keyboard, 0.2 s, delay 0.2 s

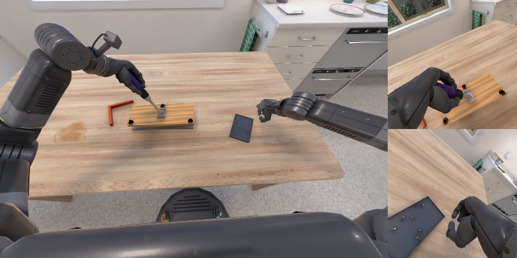R 318 499 380, 0 100 0, 5 0 100, 1, tips 18 35 107, 18 59 107, 6 43 74, -10 40 66, -22 39 59. L -201 335 389, 34 94 -8, 0 -8 -100, 22, tips 15 -28 124, 23 -63 124, 6 -66 124, -11 -43 57, -22 -42 51. Base. Head -3 53. Camera 555, 0 85 53, 100 0 0

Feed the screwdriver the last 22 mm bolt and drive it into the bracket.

R> x1 L> x15
